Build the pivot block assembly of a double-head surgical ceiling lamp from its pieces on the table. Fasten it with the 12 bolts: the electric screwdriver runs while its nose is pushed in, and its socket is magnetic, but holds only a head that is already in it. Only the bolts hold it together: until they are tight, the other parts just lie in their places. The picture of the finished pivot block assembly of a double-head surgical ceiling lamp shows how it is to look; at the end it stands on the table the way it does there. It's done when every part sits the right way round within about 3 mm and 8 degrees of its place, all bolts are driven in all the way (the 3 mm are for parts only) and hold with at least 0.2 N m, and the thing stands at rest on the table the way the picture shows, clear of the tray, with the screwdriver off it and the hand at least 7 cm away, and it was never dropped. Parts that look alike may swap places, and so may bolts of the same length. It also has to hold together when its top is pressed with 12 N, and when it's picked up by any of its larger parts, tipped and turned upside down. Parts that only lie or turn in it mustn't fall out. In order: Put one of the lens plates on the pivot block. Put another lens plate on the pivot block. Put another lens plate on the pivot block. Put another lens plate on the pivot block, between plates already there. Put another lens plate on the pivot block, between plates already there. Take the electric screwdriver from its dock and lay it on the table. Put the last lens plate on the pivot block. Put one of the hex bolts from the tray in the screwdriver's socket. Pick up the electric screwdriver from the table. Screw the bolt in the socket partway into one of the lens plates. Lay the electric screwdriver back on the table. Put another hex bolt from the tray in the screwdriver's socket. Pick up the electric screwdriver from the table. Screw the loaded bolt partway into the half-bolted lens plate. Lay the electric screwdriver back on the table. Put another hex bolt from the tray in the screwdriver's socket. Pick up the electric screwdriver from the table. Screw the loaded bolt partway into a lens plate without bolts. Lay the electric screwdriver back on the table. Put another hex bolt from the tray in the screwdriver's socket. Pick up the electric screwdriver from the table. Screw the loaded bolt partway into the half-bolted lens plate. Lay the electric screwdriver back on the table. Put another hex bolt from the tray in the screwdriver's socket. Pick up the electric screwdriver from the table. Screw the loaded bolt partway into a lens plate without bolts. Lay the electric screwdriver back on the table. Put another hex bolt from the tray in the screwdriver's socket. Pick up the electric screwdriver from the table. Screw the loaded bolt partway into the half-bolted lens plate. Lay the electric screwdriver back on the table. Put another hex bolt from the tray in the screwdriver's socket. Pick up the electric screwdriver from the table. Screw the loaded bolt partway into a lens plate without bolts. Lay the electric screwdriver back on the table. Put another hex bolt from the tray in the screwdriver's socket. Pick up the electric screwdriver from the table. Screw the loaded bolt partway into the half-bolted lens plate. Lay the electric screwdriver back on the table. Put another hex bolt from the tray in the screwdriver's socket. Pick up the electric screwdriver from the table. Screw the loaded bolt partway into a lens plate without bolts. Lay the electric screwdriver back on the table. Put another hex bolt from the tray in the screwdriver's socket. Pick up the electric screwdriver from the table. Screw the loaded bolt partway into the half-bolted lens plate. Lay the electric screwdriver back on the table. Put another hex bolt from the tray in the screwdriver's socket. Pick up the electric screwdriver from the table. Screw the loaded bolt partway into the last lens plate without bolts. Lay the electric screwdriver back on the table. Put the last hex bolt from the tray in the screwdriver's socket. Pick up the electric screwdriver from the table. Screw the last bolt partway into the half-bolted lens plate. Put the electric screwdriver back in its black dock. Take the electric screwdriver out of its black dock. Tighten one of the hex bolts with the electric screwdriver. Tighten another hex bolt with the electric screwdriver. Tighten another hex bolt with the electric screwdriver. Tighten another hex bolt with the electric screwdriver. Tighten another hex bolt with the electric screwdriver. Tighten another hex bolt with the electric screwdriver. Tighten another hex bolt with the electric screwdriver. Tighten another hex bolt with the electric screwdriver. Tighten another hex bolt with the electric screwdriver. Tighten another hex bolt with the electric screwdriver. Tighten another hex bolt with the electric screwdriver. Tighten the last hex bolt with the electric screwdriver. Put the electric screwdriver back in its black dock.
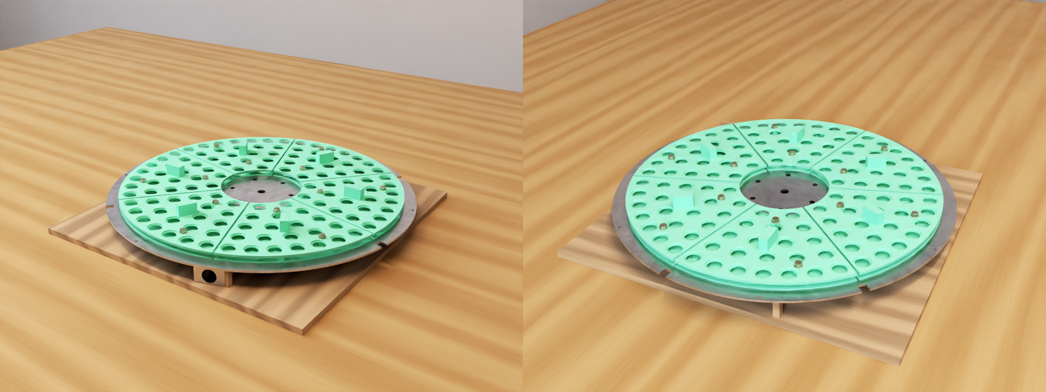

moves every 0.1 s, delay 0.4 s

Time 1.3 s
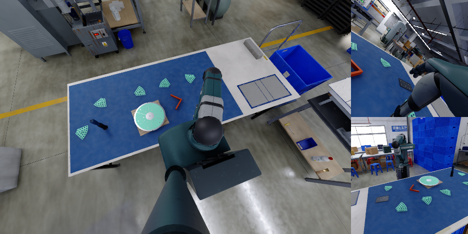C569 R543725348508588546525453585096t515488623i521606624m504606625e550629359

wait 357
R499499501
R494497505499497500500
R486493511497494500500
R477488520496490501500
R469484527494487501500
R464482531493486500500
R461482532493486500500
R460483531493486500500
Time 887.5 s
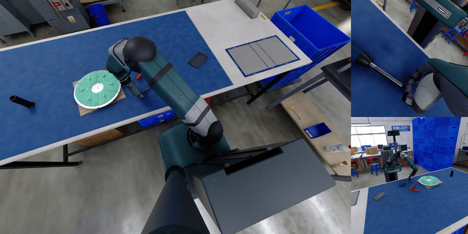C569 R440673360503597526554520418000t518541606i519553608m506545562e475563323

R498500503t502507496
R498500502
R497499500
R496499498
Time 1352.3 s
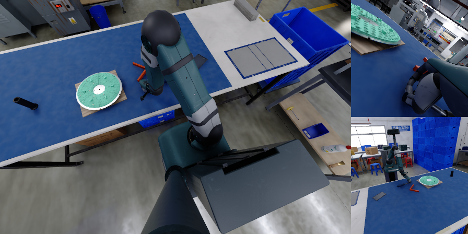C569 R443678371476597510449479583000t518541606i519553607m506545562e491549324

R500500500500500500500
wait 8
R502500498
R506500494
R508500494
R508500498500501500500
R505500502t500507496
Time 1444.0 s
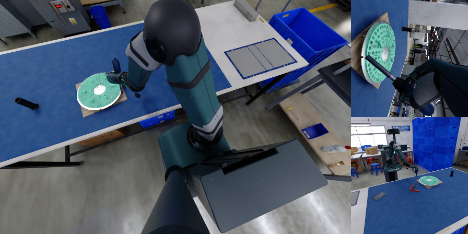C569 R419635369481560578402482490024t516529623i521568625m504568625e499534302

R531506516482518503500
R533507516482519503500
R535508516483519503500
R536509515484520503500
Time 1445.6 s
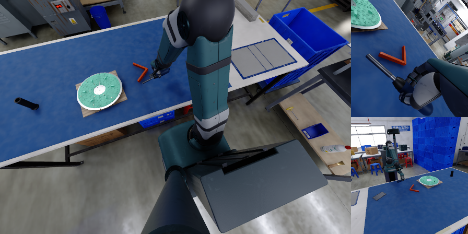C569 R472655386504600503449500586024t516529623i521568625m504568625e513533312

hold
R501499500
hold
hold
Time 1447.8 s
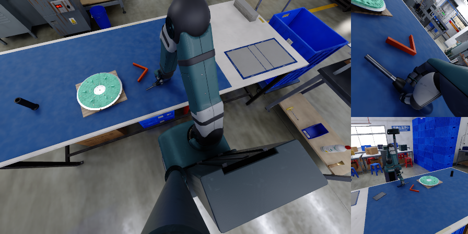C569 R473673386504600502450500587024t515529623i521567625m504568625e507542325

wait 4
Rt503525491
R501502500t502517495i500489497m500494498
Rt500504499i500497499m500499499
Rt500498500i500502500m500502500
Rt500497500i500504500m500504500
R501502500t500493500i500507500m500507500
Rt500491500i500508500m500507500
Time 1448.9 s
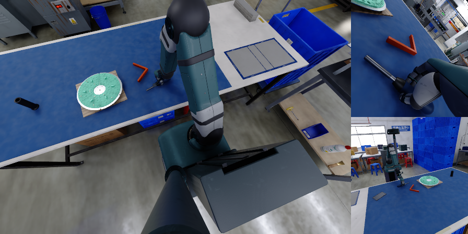C569 R473674386504600503450500587024t515529623i521567625m504568625e507543326

Ri500504500m500503500
Rt500496501
R500500500t500492501i500506501m500506501
hold
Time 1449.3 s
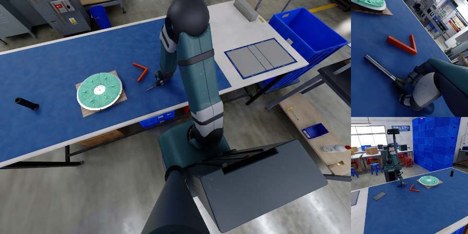C569 R473674386504600502450500587032t515525624i521571625m504572625e506543326

Ri500506500
hold
hold
hold
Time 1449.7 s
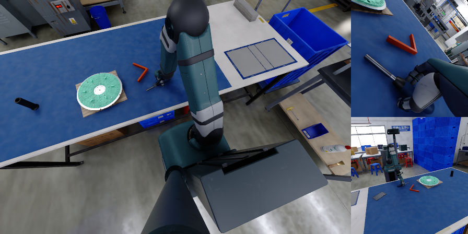C569 R473674386504600502450500587045t515517624i521577625m504576625e506543326

R500499500t500498500i500502500m500503500
R500496500
R500492500
R501486500
R501481500
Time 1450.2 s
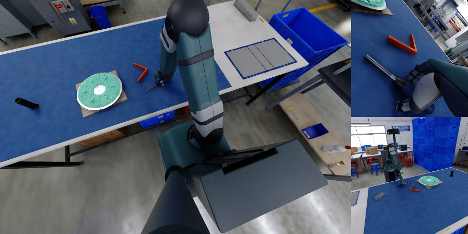C569 R473674386504600502450500587056t515511625i521582625m504582626e506543326

R501477500
R501479500
R501487499
R500496499
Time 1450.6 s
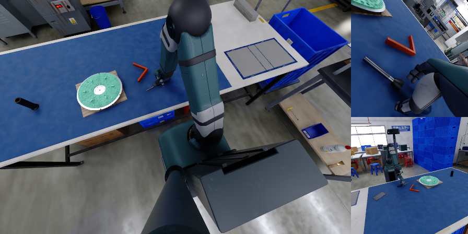C569 R473671386504600502450500587060t515510625i521584625m504585626e508541324

hold
hold
hold
hold
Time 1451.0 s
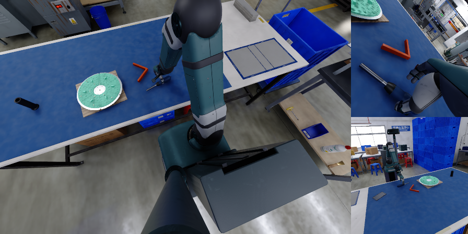C569 R473663386504600503450500587060t515510625i521584625m504585626e510537318

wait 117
Rt500496501i498505501m500490497
Rt500488501i496513501m500476485
Rt500482499i495517499m502462463
Rt501483497i496515497m502470456
Ri497509497m502484468
hold
Rm500499493
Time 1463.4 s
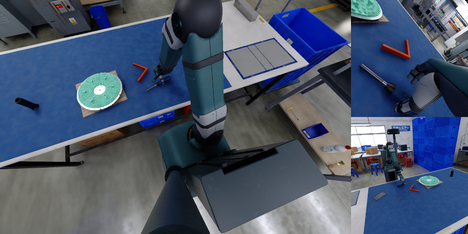C569 R473663386504600502450500587062t515505626i520590626m504574621e510537318

Rt500499500
hold
hold
hold
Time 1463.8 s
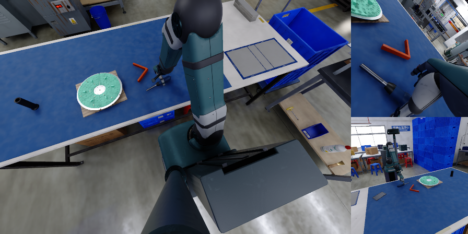C569 R473663386504600502450500587071t515489623i515605624m506544579e510537318

hold
R503499504t500511502i500489502
R507498509499502499500
R515498518497506499500
R525499528496509499500t500505501i500495501
R533500535496511499500t500511501i500488501m500500497
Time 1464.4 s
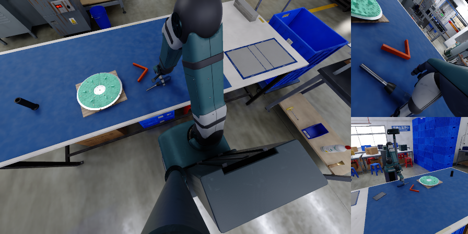C569 R473663386504600502450500587072t515488623i515605623m506544574e510537318

R537501537496512499500t500518501i501482501
R539500537495512499500t500517500i501484500m500500497
R542499536495512499500t500493499i500510499m500500502
R544498535496512500500
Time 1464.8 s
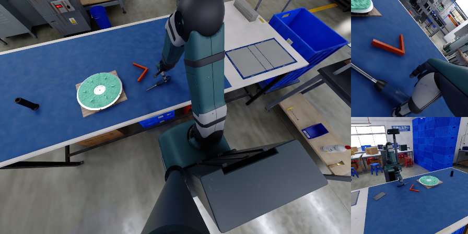C569 R479662393505600499457504590056t515498625i515594625m506544574e513538321

R546499534496512500500
R547500531495511500500
R547499529496511500500
R546499526496511500500
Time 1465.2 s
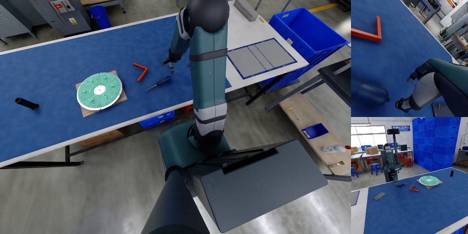C569 R495663407505599490473511596033t515513625i516579626m506544572e518542328

R545500522496510500500
R539505518497508500500
R530511513498506500500
R519516508499504500500
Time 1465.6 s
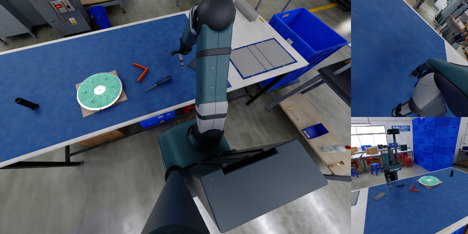C569 R513662420503598483489517598054t515500625i515594625m506544574e525547335

R508518504
R502516501
R500513500
R500509500
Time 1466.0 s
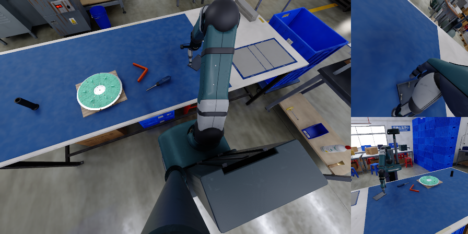C569 R528664428500597478501522597055t515499625i515594625m506544574e531552341

hold
hold
hold
hold
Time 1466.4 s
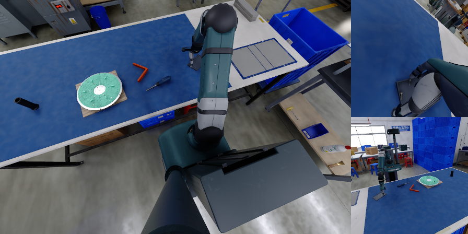C569 R530671429499597477503523597055t515499625i515594625m506544574e532556345

hold
R501500498
R501499495
R502499494
R504500497i500498500
R506501499500501500500i499496501
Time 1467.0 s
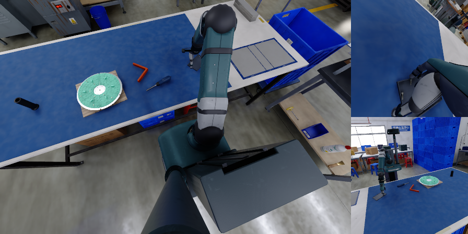C569 R530672429499597477503523597055t515499625i515595625m506544574e532557345

R507501500
R500500499500500500500
Ri497495500
Ri497495500
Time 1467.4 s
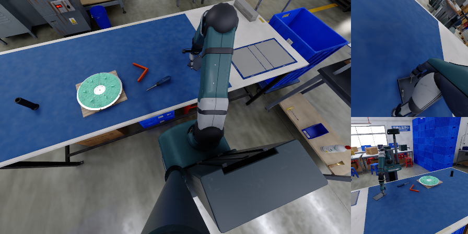C569 R531672427500598478503522597056t515499625i517597625m506544574e532555344

R502500499499501500500i497494500
hold
hold
Ri499496500
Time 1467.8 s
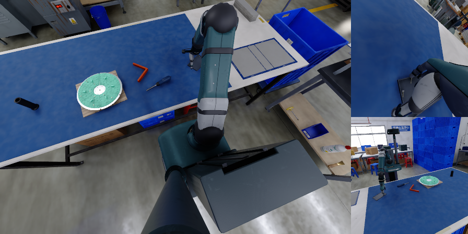C569 R531672427500598478502522598056t515499625i516596625m506544574e532555344

R502498499499501500500i500498500
R502494499i501500500
R502488501501501500500i502502500
R502485503503502501500i502504500
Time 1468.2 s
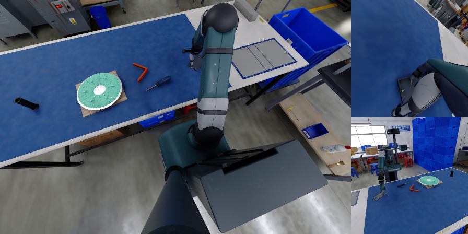C569 R531671427499598478503522597053t515499625i513591625m506544574e532555344

R505491505509505502500
R509501509515508503500t499504500i500497498
R510507511516508503500t500508496i500488486
R510509511513507503500t500511488i501487484
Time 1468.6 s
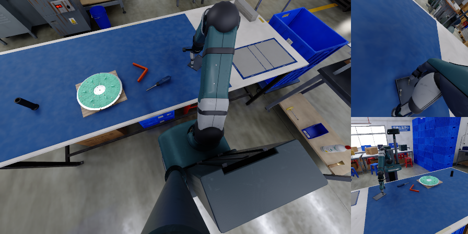C569 R531668427499598478504522598053t515499625i514591625m506544574e532554343

R508509509508504502500t501512483i501489485
R506507507504502500500t501510485i502490493
R504504504t501512492i501489498
R502501502t501511497i502488500
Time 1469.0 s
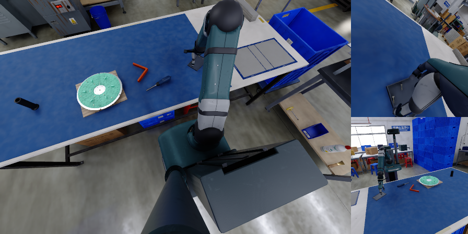C569 R535669432494600497514503599043t515505623i515583618m506544574e534552341

Rt501512499i501488500
Ri501495500
Ri500495500
Rt500505500i500498500
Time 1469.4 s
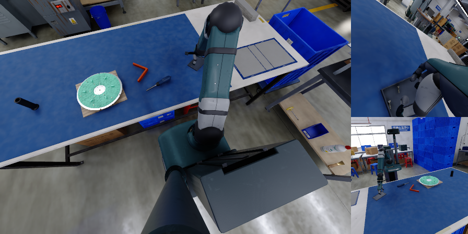C569 R537671434493600503517498599023t517519607i517570608m506544574e535555343

Rt500497499i501495498
Rt500504497i502491495m500500497
Rt501510494i503486492
Rt501512495m500500497
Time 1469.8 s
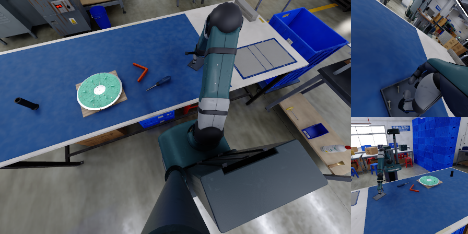C569 R537671434493600503517498599008t517530606i518562608m506544574e535555344

Ri500495498m500500497
Rt500496504i498511506m500500503
hold
R499501500500502502500t500494504i498510505m500500502
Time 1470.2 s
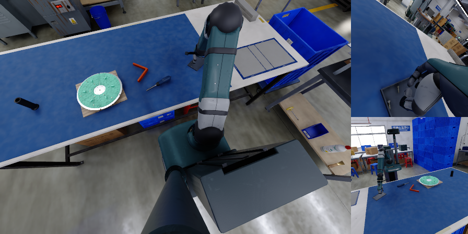C569 R537671434493600503517498599000t518536603i521551602m506544572e535555344

R499503500500507505500m500500501
R498506500500511508500i499502500
R497509500500514511500m500500501
R497510499500514511500
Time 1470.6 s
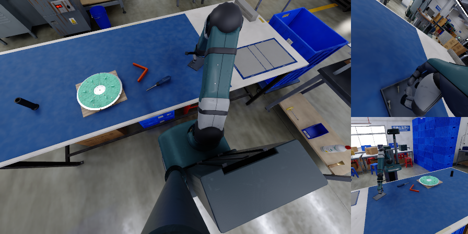C569 R537671434493600503517498599001t518535605i519559607m506544574e535555343

R498510499500513510500
R499510499500510508500
R499511499
R500510500
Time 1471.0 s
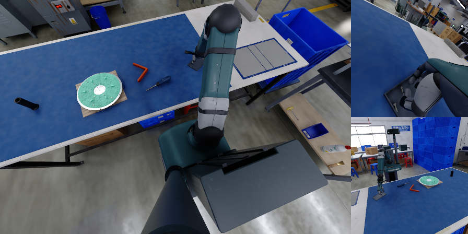C569 R535674434481598505533502594005t518533607i518562608m506544574e535556345

R500508500500500500500
R501505500
hold
hold
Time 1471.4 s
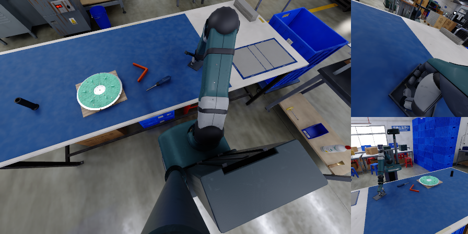C569 R534678434473596508543505590005t518533607i518562608m506544574e535559346

hold
Ri499500501
hold
hold
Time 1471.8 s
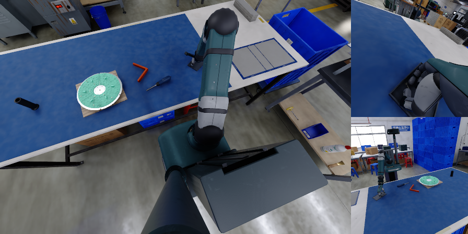C569 R534679434473596508543505590005t518533607i518561607m506544574e535560348

Rt499500500
hold
Rt500501500i500500501
Rt500502500
Rt500502499i500498500m500500499
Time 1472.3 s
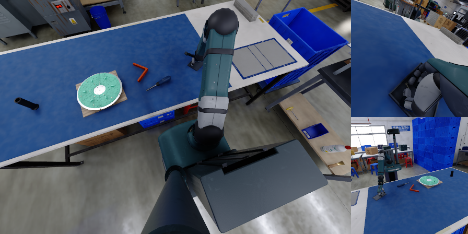C569 R534679434473596508543505590005t518532607i518561607m506544574e535560348

Rt501504498i501496498m500500497
hold
Rm500500497
Rt500502499i500499500m500500497
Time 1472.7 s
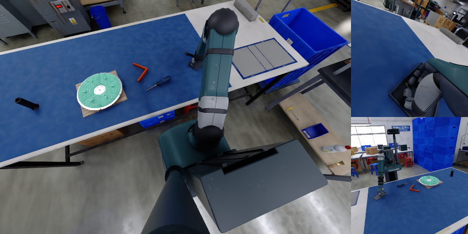C569 R535679434473596508543505590004t517533606i518561607m506544574e535560347

Rt500500501m500500497
Rt500501500i500499501m500500497
R500501501t500501500m500500497
Rt500502499i500498500m500500497
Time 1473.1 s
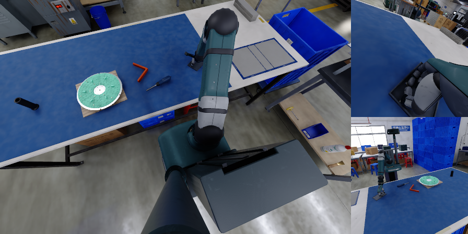C569 R535680434473596508543505590000t518537605i519557606m506544571e535560348

R499501500m500500497
Rt500502500i500499500m500500497
Rm500501498
Rt500502500i500499500m500501498
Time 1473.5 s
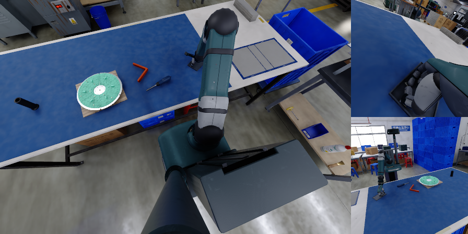C569 R535680434473596508543505590000t518538605i519556606m506544567e535560348

hold
Ri500499501
hold
Ri500498500
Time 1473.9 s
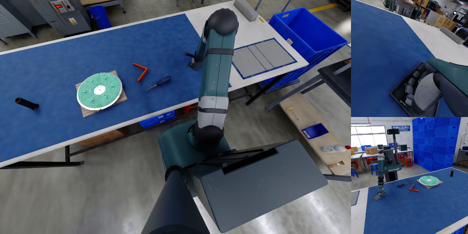C569 R534680434473596508543505590000t518540604i519554605m506544564e535560348

R500501500t500502500
hold
hold
hold
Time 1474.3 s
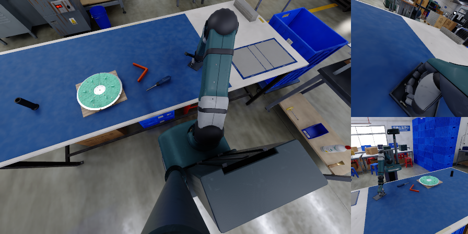C569 R534680434473596508543505590000t518540605i519554606m506545563e535560348

Ri500498500
Rt500502499
hold
R500500500t500503499
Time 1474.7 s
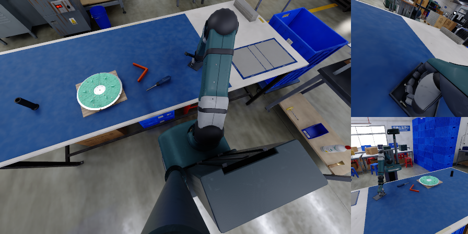C569 R534680434473596508543505590000t518540605i519554606m506545563e535560348

R500496500i501498499
R499493500
R499492500i501497499
R500494500
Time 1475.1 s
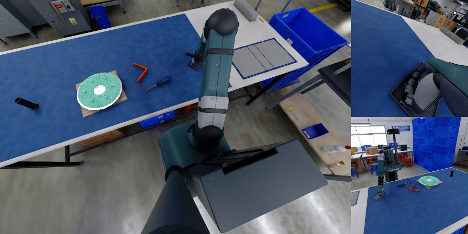C569 R534680434473596508543505590000t518540605i519554606m506545563e535560348

hold
R500499500t500503498
hold
hold
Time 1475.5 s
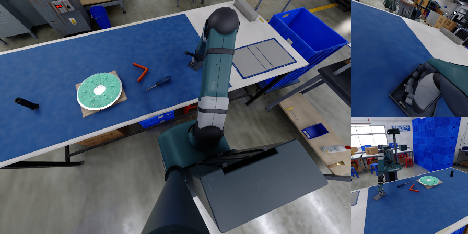C569 R534678434473596508543505590000t518541606i520554607m506545563e535559347

hold
hold
hold
hold
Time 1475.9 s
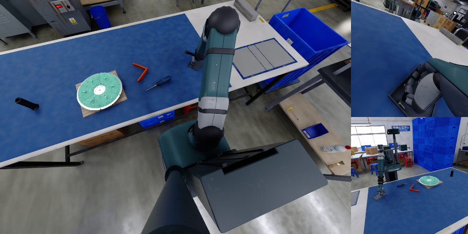C569 R534677434473596508543505590000t518541606i520553607m506545563e535558346

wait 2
R500495500
R500486500i500497498
R495475498498496498500
R486467496496490495500
R475470494492481491500
R465483493489472487500
R460495492487467485500
R457499490487464485500
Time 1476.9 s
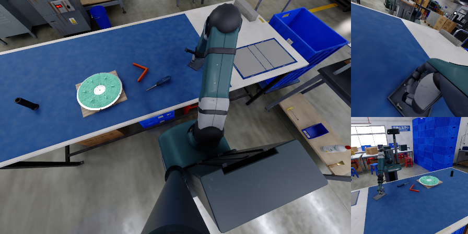C569 R534671434474596506542505591000t518541606i519553607m506545563e534555343

R456499487488463486500
R456500485488463487500
R457502484488463488500
R458502484488462489500
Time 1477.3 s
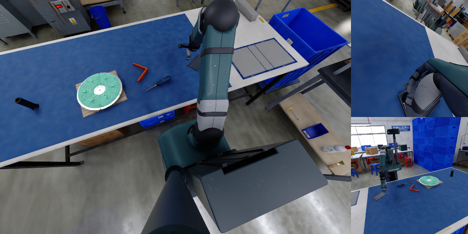C569 R522663430492599486509514599000t518541606i519553607m506545563e529551341

R459501483489461490500
R460500481489460491500
R461500479489460492500
R463502477488460492500
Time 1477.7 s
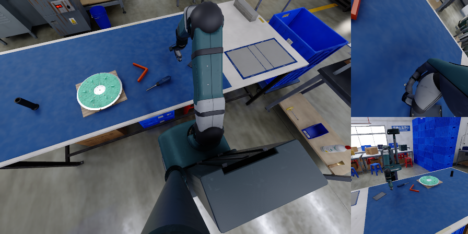C569 R505663424523594473462534586000t518541606i519553607m506545563e520554343

R464502476488460493500
R466501475488459494500
R468500475487459495500
R470500474486460496500
